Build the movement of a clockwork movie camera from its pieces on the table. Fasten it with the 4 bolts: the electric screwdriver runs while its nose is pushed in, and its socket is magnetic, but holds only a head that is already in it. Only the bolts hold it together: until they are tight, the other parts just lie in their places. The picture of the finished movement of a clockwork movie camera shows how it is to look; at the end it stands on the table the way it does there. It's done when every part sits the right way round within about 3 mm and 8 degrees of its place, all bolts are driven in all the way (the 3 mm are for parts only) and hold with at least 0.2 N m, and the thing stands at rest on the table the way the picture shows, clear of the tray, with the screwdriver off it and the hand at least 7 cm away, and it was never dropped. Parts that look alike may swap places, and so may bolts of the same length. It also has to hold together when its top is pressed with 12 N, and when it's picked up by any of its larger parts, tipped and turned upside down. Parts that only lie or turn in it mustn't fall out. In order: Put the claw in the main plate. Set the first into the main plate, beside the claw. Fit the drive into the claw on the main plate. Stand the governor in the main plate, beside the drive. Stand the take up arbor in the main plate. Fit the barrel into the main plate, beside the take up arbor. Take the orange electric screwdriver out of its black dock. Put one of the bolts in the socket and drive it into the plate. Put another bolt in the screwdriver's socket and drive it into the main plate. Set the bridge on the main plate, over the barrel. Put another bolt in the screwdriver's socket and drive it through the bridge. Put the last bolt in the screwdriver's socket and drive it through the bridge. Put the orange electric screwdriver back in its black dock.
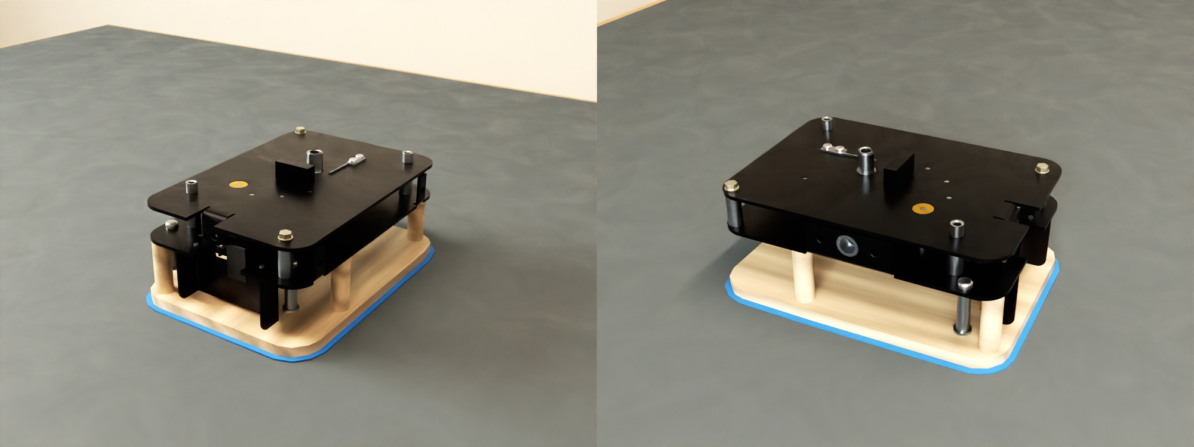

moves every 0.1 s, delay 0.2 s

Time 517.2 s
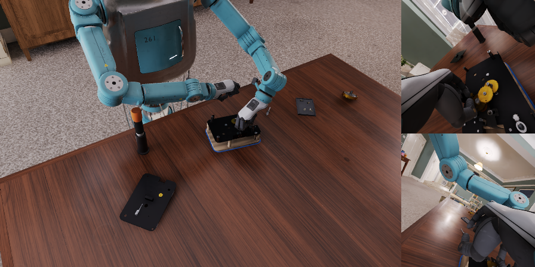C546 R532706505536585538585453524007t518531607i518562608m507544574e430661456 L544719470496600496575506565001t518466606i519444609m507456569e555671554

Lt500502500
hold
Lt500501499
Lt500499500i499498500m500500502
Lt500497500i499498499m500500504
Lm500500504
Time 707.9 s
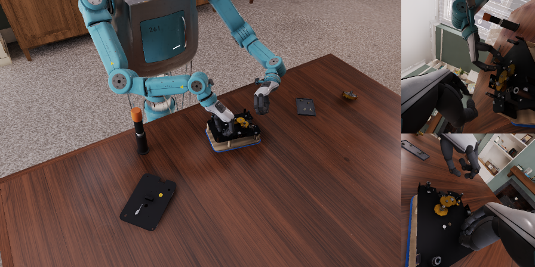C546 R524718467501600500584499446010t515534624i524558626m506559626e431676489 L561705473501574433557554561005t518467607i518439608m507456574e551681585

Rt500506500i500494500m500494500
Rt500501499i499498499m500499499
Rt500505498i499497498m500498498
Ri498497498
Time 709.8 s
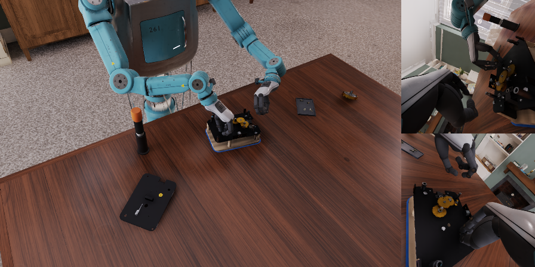C546 R524718467502600500578499437002t514536624i523551626m506555625e432677490 L561705473501574433557554562005t518467607i518439608m507456574e551681585

R500501500500505500500i500501499
Ri500501499
Ri500501499
Ri500501499
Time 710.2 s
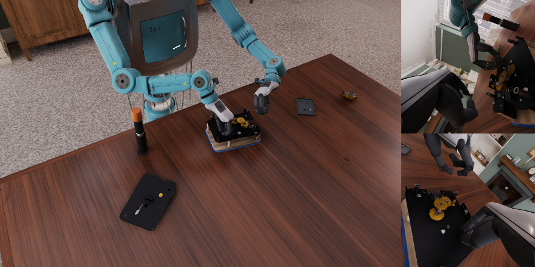C546 R524718467502600500572499431002t514536624i523551626m506555625e433678492 L561705473501574433557554562005t518467607i518439608m507456574e551681585

Ri500501499
Rt502505498i500501499
Ri500501499e503506510
Rt502504499i501503501
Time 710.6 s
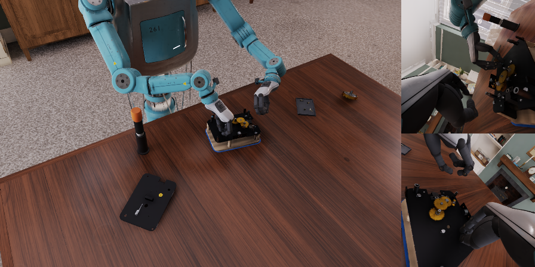C546 R524718467502600500573499431002t514536624i523551626m506555625e433678492 L561705473501574433557554561005t518467607i518439608m507456574e551681585

Rt501502500i500501500m500499500
Rt499500500m500501500
Rt499498500i499499500m500502500
Rt499498500i499501500m500502500
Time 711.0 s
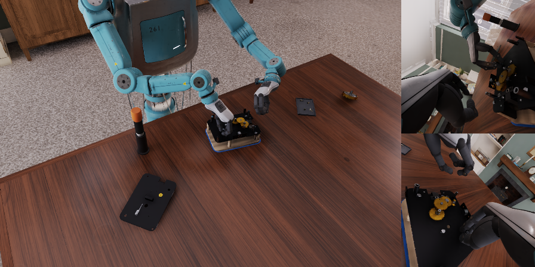C546 R524718467501600500573499431004t515536624i524553626m506556625e434679494 L561705473501574433557554562005t518467607i518439608m507456574e551681585

Rt500497500i499502500m500503500
Rt500495500i500506500m500505500
Rt501495500i500513501m500506500
Rt501498500i501510500m500504500
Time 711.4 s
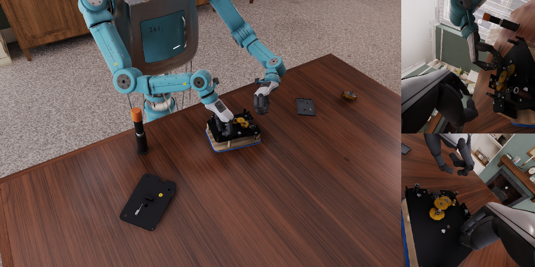C546 R524718467501600500573499431010t514532624i523555626m506559625e434679494 L561705473501574433557554562005t518467607i518439608m507456574e551681585

Ri500505499
hold
Ri500499499
hold
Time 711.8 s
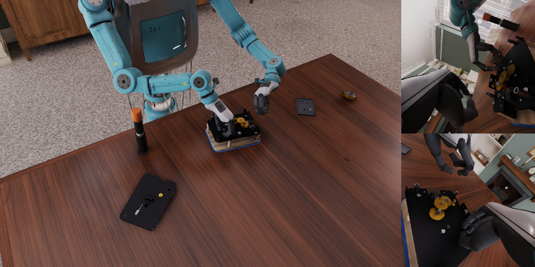C546 R524718467502600500573499431018t515530624i523563625m506563625e434679494 L561705473501574433557554561005t518467607i518439608m507456574e551681585

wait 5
R500497500
R500493500
R500489500
R500485500
R500482500
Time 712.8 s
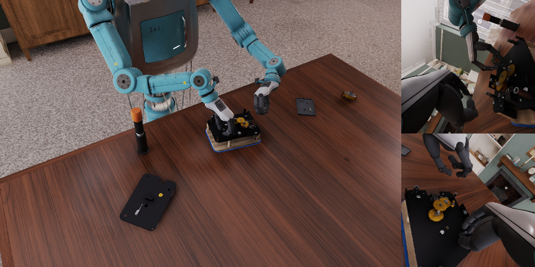C546 R524715467502600500573499431018t515530624i523563625m506563625e434679494 L561705473501574433557554561005t518467607i518439608m507456574e551681585

R500479500
R500482500
R500487500
R500493500
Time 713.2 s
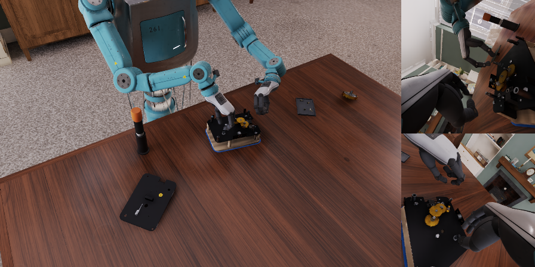C546 R524707467502600500572499431018t515530624i523563625m506563625e435677492 L561705473501574433557554561005t518467607i518439608m507456574e551681585

hold
hold
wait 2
Re505505510
hold
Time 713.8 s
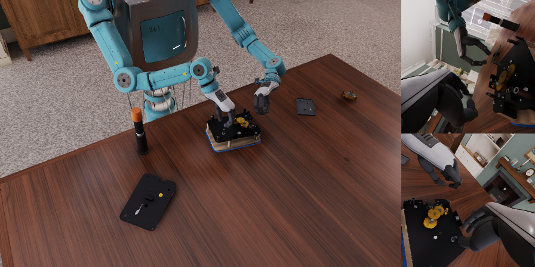C546 R524705467502600500572499431018t515530624i523563625m506563625e436676492 L561705473501574433557554561005t518467607i518439608m507456574e551681585

hold
R500500499
hold
hold
hold
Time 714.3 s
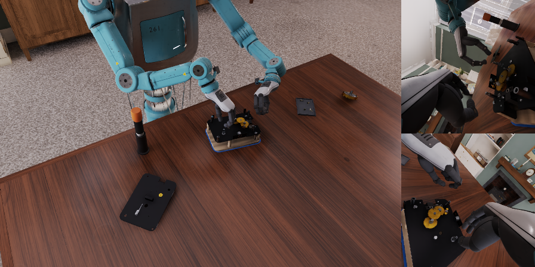C546 R524705467502600500572499431018t515530624i523563625m506563625e437678494 L561705473501574433557554561005t518467607i518439608m507456574e551681585

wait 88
Li500500501
Lt500504505i499494508m499500507
Lt500518515i498479516m498494526
Lt499533517i501464515m497469545
Lt499537511i503463507m497445543
Lt498527503i505476501m497451526
Lt498514499m502470508
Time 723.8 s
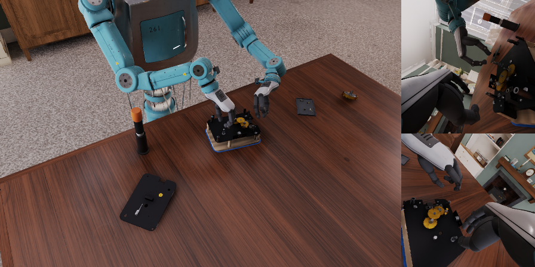C546 R524705467502600500572499431018t515530624i523563625m506563625e437678494 L561705473501574433557554562048t518490623i517411625m503443610e551681585

Lt498507498m502483500
Lt499504499i501500500
hold
Lt500501500i500498499
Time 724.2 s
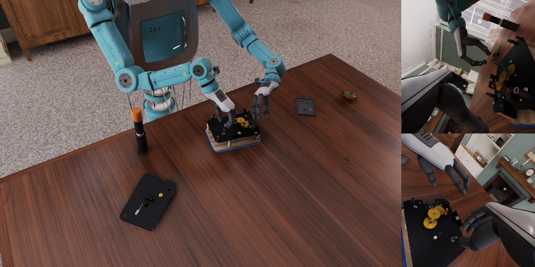C546 R524705467502600500572499431018t515530624i523563625m506563625e437678494 L561705473501574433557554561096t515511623i521396625m504398626e551681585

hold
hold
R500499500 L501500501500499501500t500491501i500503500m500505500
R500495500 L504500504501497502500
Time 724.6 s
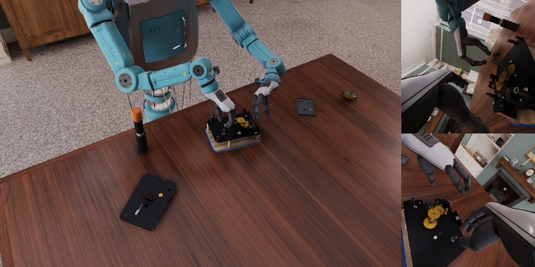C546 R524705467502600500572499431018t515530624i523563625m506563625e437678494 L561705473501574433557554561096t515512623i521398626m504394625e551681585

R500492500 L509499507502493504500t500492501m500505500
R500493501 L514499511503489507500m500505500
R500495501 L517499513503487508500i500496498m500505500
L518499515504486509500i500496498
